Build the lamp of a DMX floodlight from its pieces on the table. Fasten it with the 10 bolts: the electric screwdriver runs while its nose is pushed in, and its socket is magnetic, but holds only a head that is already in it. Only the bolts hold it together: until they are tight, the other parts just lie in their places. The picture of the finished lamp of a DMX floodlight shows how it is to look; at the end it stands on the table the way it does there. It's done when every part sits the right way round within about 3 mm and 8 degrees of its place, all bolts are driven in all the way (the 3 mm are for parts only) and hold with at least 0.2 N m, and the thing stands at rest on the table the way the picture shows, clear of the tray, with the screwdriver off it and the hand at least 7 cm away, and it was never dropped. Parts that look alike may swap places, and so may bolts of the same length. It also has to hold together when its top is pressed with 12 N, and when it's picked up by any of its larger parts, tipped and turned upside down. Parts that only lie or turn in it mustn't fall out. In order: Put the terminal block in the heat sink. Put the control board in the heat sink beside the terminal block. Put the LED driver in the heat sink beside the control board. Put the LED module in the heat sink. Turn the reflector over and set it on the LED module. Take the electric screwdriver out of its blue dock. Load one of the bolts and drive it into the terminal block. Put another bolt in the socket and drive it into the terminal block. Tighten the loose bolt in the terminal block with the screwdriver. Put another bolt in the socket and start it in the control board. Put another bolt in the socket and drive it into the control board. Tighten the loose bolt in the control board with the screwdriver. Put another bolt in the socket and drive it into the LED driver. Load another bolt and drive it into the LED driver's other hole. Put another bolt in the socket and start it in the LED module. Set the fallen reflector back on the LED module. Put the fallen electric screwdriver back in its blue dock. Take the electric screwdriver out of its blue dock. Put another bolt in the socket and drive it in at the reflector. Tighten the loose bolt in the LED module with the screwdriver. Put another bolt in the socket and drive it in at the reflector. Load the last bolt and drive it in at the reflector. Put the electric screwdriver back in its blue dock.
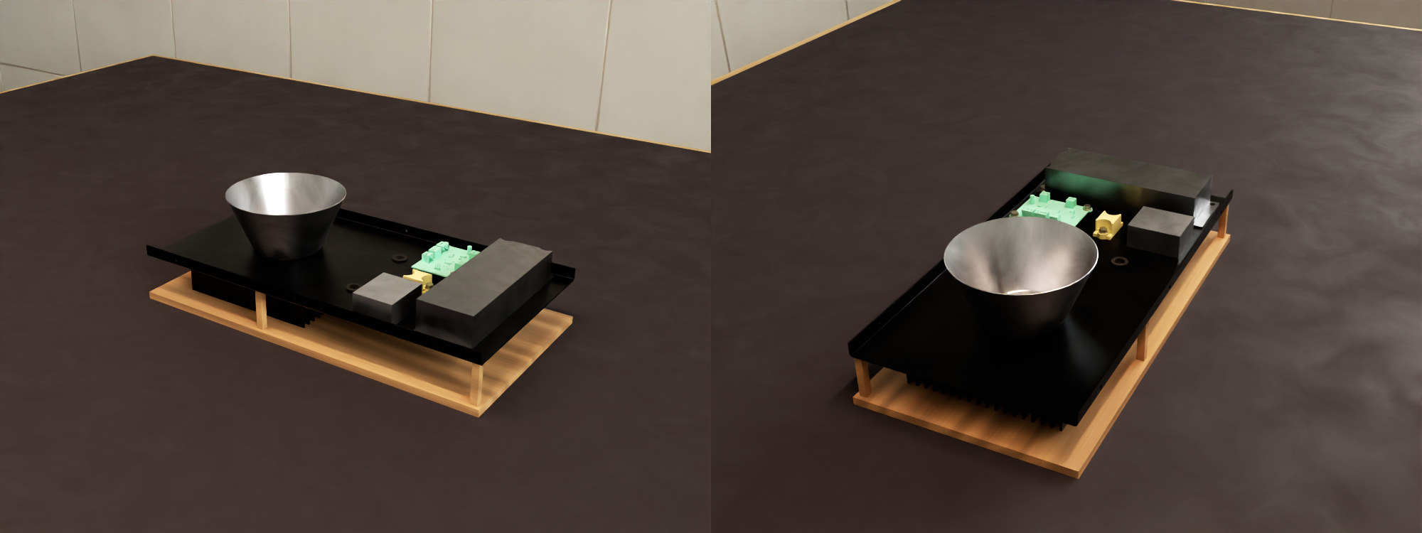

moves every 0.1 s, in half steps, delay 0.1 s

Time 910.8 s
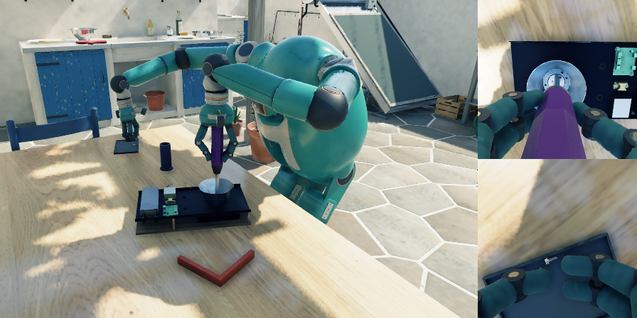C523 R393639621516599499487501401007t500487629i512511631m488511631e440562667 L485600490499600498401499486023t500520645i512480646m488481646e547555451

R501500503509562501500
R501498503509562501500
R499498504509562501500
R501500503510562499500
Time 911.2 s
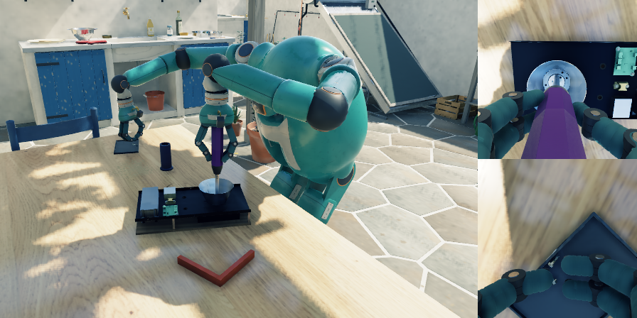C523 R393639621515599499450507414007t500487629i512511631m488511631e440562668 L485600490499600498401499486023t500520645i512480646m488481646e547555451

R501500503510562499500
R501500503509560501500
R499500504509562501500e501492503
R501500503509562501500
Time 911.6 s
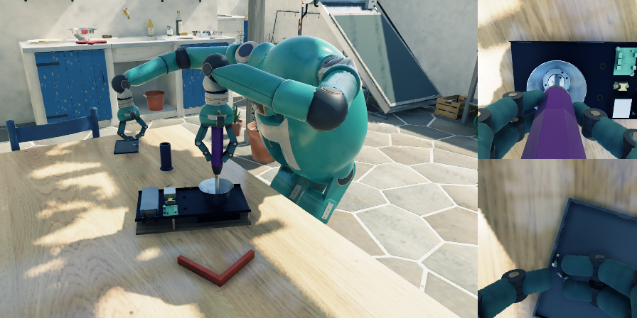C523 R393639622515599499417512446007t500487629i512511631m488511631e440562668 L485600490499600498401499486023t500520645i512480646m488481646e547555451

R501498503509562501500
R501500503509562501500
R501500503509562501500
R501500503509562501500
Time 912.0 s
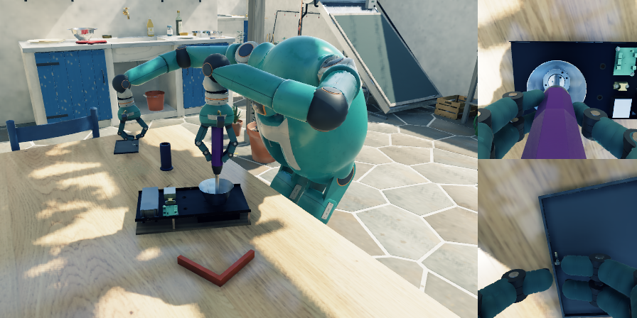C523 R393639623514599500401514495007t500487629i512511631m488511631e441561669 L485600490499600498401499486023t500520645i512480646m488481646e547555451

R499498504509562501500
R501498503509562501500
R501500503507562500500e498492499
R501502503507562500500
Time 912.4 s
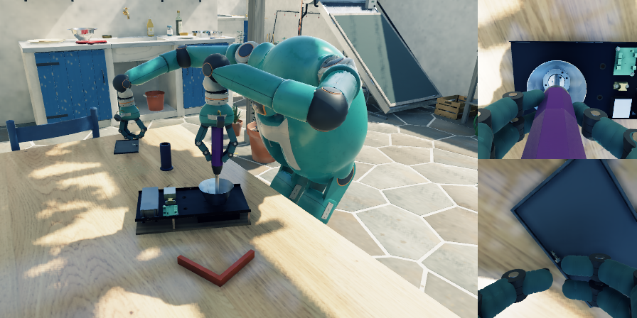C523 R393639623513599500409512540007t500487629i512511631m488511631e441561669 L485600490499600498401499486023t500520645i512480646m488481646e547555451

R499500502509562501500
R501502503509560501500
R501500503509560501500
R501500503509562501500
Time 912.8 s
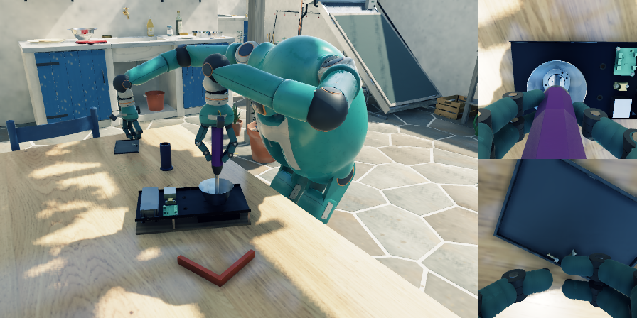C523 R393639624513599501436508577007t500487629i512511631m488511631e441560669 L485600490499600498401499486023t500520645i512480646m488481646e547555451

R501500503509562501500
R501502503506562502500
R501502503506562502500
R501504503509560501500
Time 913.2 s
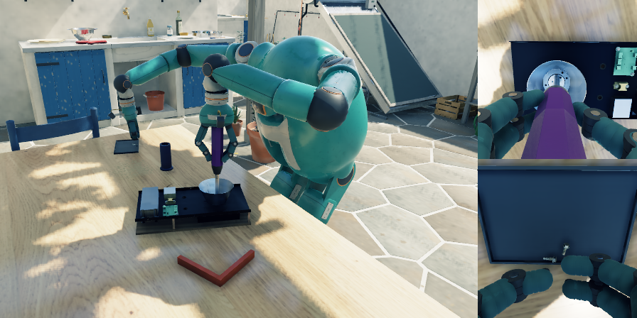C523 R393639624512599501472503596007t500487629i512511631m488511631e441560670 L485600490499600498401499486023t500520645i512480646m488481646e547555451

R501504503509556501500
R501506503506548502500e500494500
R499506502503534502500
R500506500502520501500
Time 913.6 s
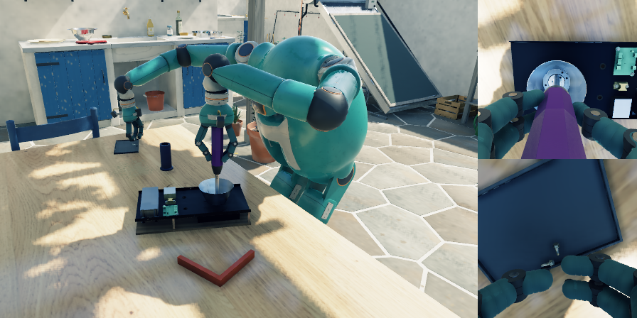C523 R393640625511599502515497599007t500487629i512511631m488511631e441560670 L485600490499600498401499486023t500520645i512480646m488481646e547555451

Li500513495
hold
hold
hold
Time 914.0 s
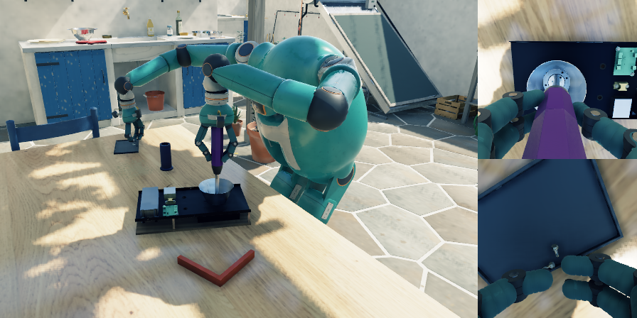C523 R393641625511599501521496598007t500487629i512511631m488511631e441560670 L485600490499600498401499486023t500520645i512480646m488481646e547555451

hold
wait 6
R497508501
R492520502500502500500
R492526502
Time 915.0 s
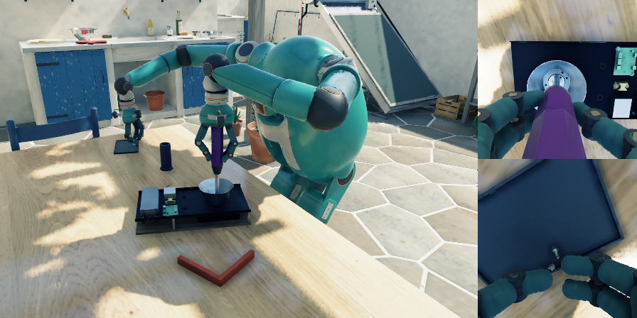C523 R393641625511599501521496598007t500487629i512511631m488511631e441560669 L485600490499600498401499486023t500520645i512480646m488481646e547555451

R496524502
R500516500
hold
hold
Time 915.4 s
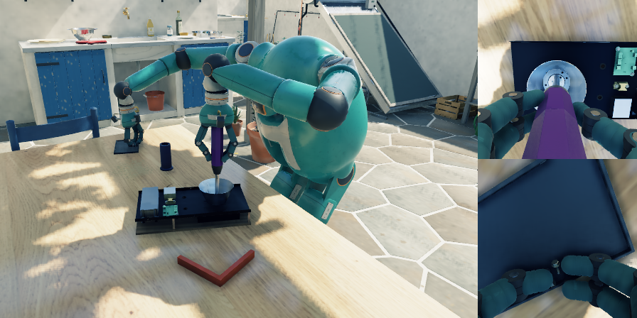C523 R392646625511599501522496598007t500487629i512511631m488511630e440563668 L485600490499600498401499486023t500520645i512480646m488481646e547555451

Rt500505500i500495500m500495500
hold
R500502500t500505501i500495500
Rt500504501i500496500m500496501
Rt500500499i500499499m500500501
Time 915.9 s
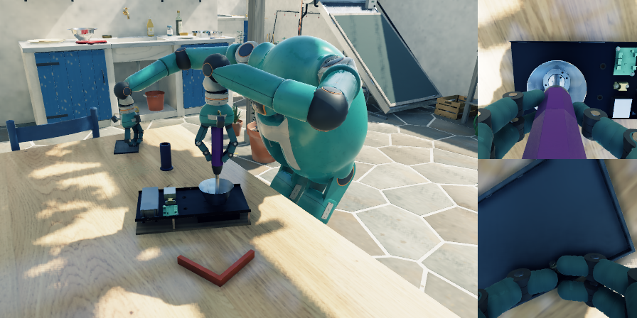C523 R392646625511599501522496598000t500491629i512508631m488507630e440563668 L485600490499600498401499486023t500520645i512480646m488481646e547555451

Rt500502497i500497498m500498499
Rt500503497i500496498m500497499
hold
Rt500502500i500498500m500499500
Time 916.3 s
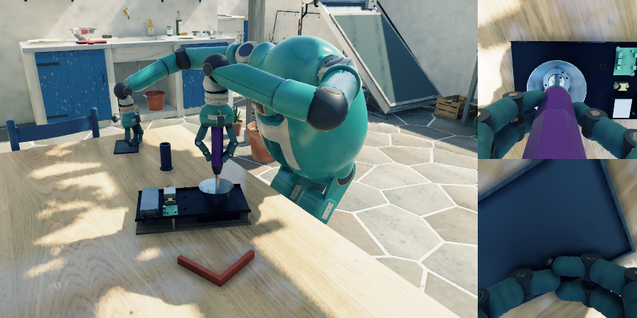C523 R392646625511599501522496598000t500494628i512504629m488505629e440563668 L485600490499600498401499486023t500520645i512480646m488481646e547555451

R500494500
R500488500
R500484500t500502499m500499500
R500488500
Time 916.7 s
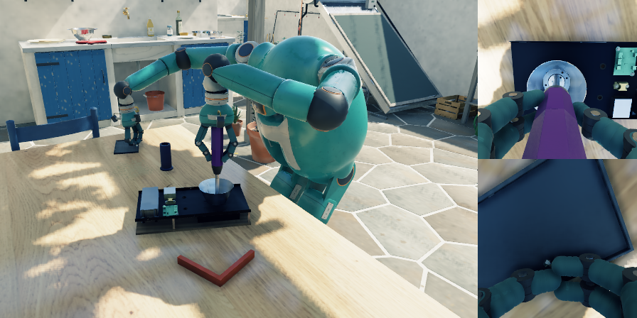C523 R392645625511599501522496598000t500494629i512504630m488504629e440562668 L485600490499600498401499486023t500520645i512480646m488481646e547555451

R500494500
R500498500
Ri500498499
hold
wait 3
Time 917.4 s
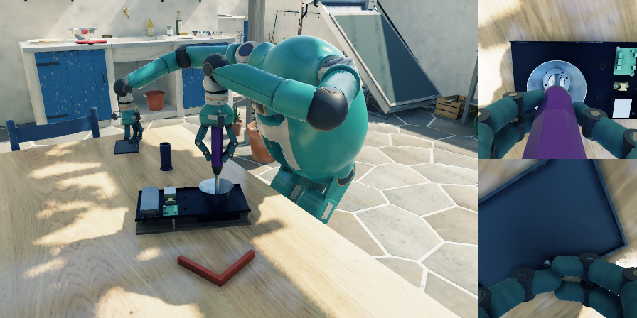C523 R392643625511599501522496598000t500494629i512504630m488504630e441561669 L485600490499600498401499486023t500520645i512480646m488481646e547555451

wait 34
R500494500 L500492500
R500480500 L500482500
R505464489494496498500 L500466500e497476501
R512452467486486493500 L502446501e499452502
R519450445473476490500 L495432504e494442506
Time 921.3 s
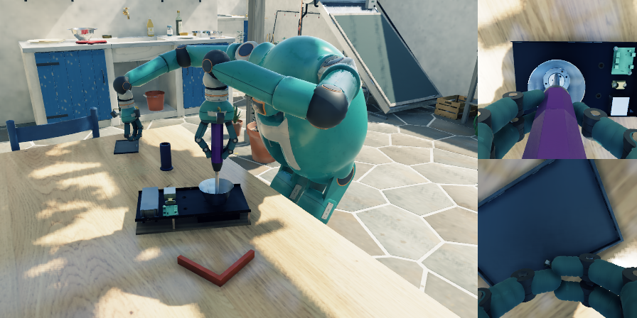C523 R392639624512599500521498598000t500494629i512504630m488504630e441560669 L485597490499600498401499486023t500520645i512480646m488481646e547553451

R525454425463470488500 L477430509503500499500e482442512
R530462414457466486500 L456448517507502500500
R530468410454464489500 L435470522509502501500
R530470407453466491500 L423486526511502502500
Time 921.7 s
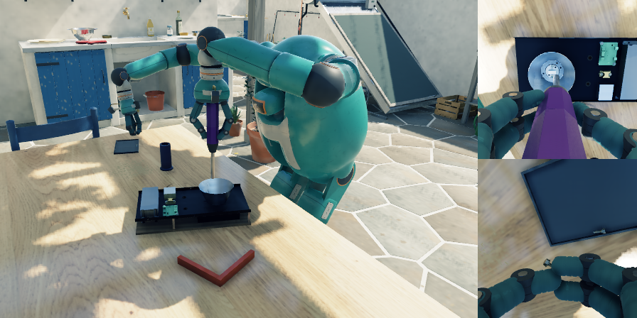C523 R397630611520596483504517598000t500494629i512504630m488504630e441559668 L482584492499600499401499486023t500520645i512480646m488481646e543542453

R531470405449468493500t500503498m500498499 L418488527511502502500
R531476405447468497500 L418488527511502502500
R531484405448470499500e493538478 L419488529511500502500
R531488401447472501500 L420490527511500502500
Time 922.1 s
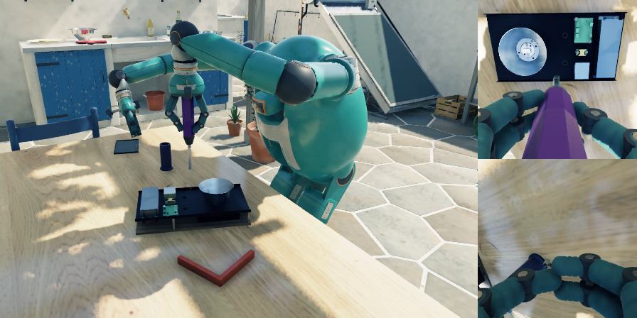C523 R404624591534584457482550584000t500494629i512504630m488504630e439565665 L466581497499600507401499488023t500520645i512480646m488481646e529543460

R531490401446474503500 L421490525511502502500
R531490401445478504500 L420486527512502503500
R533498405445480507500 L421490530512502503500
R535502403444482509500 L422490528511502502500
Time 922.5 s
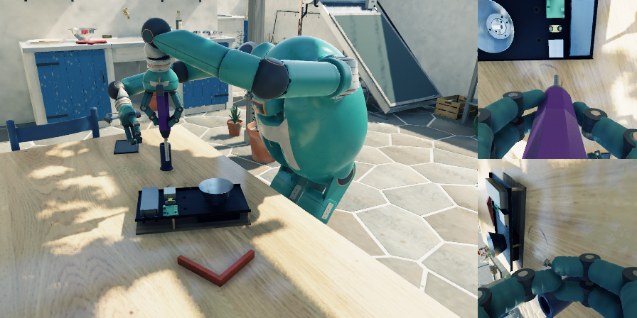C523 R412620566545559434465580548000t500495629i512504630m488504630e438577658 L446579504498599517401500489023t500520645i512480646m488481646e515543471

R534502400443484511500 L423490526509500504500
R532504399445488512500e513570437 L435490522508500503500
R534504400445490512500 L454492515506500502500
R533504402445494512500 L473496509503500502500
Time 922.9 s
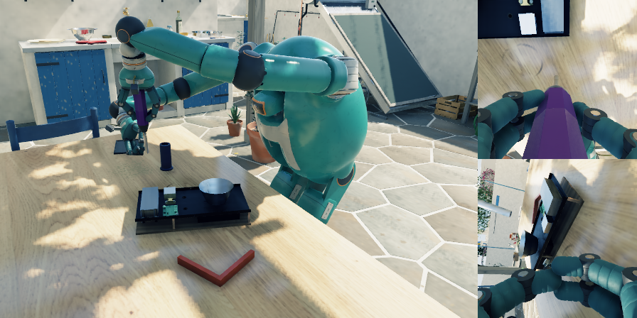C523 R418620548551536422457589513000t500495629i512504630m488504630e440592646 L432578509497597524401499489023t500520645i512480646m488481646e504541486

R533504409447496511500 L489496502
R528504425457498510500
R518502447470500509500
R510502471482502505500 L500498500
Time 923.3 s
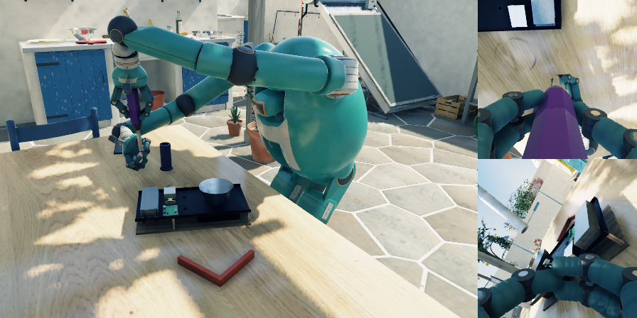C523 R425620527553507416451583476000t500495629i512504630m488504630e446605629 L427577511496596526401499490023t500520645i512480646m488481646e501540491

R505500489
hold
L502498501
hold
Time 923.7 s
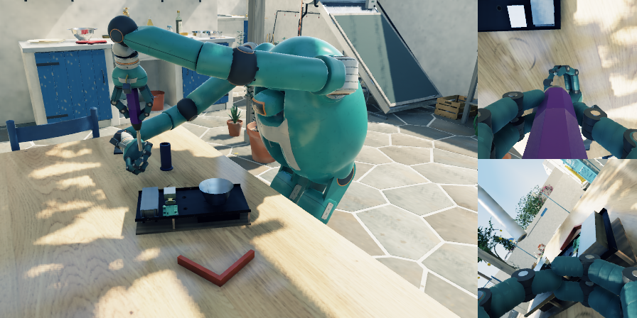C523 R427620522552499415448579467000t500495629i512504630m488504630e448607625 L427577510496596526401499490023t500520645i512480646m488481646e501540491

hold
hold
hold
hold
hold
R500500500
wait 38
L500498500499504502500
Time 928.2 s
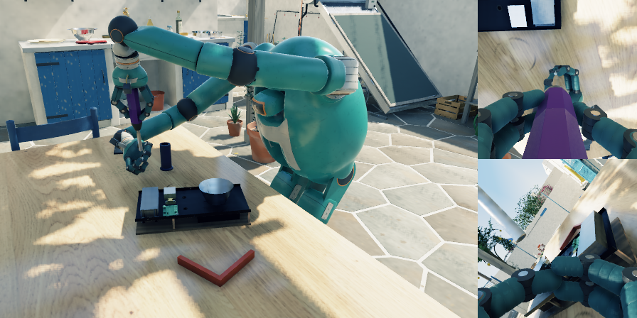C523 R427620522552499415448579467000t500495629i512504630m488504630e448607625 L427577511496596526401499490023t500520645i512480646m488481646e501540491

L501500503501510503500
L501504506498520506500
L502508508499530509500
L505508508499530509500
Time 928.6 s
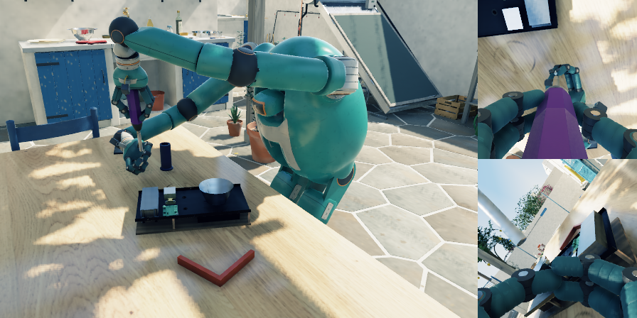C523 R427620522552499415448579467000t500495629i512504630m488504630e448607625 L427578511496596526400496497023t500520645i512480646m488481646e501541490

L503504507500522507500
L502500504499514504500
hold
hold
